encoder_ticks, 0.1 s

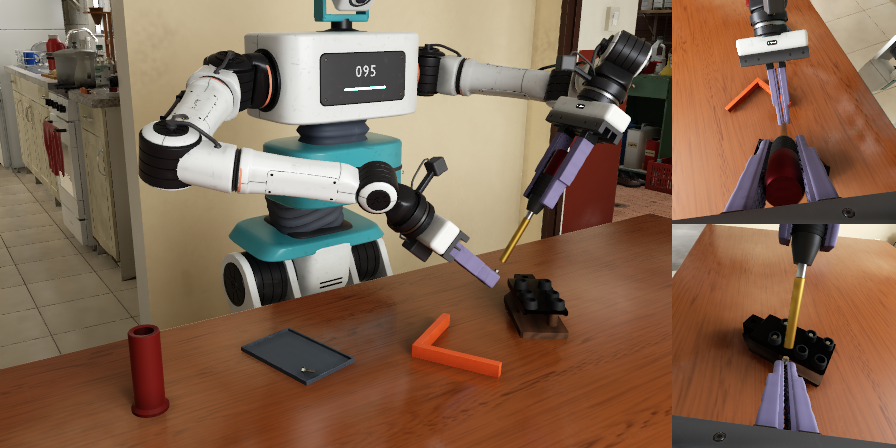R joints 71 45 -88 103 -85 34 -27, 491 -10 83, 20 74 -64, 96 -26 0, 3. L joints 83 31 -68 76 -72 91 121, 515 76 210, -14 -51 -85, -97 26 0, 32. Torso joints 310. Base. Camera 1189 -802 480, -78 55 -29, 58 82 0
2855,2558,1041,3223,1077,2440,1736,3,2991,2406,1278,2915,1224,3079,3427,32,310,0,0,2048

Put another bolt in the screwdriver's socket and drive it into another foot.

2854,2558,1041,3224,1074,2439,1738,0,2992,2406,1278,2915,1225,3080,3428,22,310,0,0,2048
